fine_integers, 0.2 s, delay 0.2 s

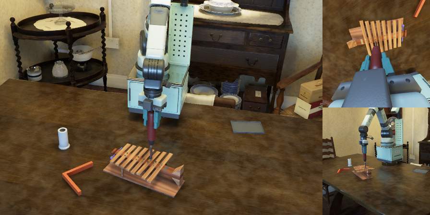R 430 66 234, 3 0 -100, -25 -97 -1, 32. Camera 1684 339 1072, -84 -16 -51, -21 98 4
42961,6616,23395,-31142,3929,-439,3221

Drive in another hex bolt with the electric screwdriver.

43057,6603,23495,-31148,3921,-478,0
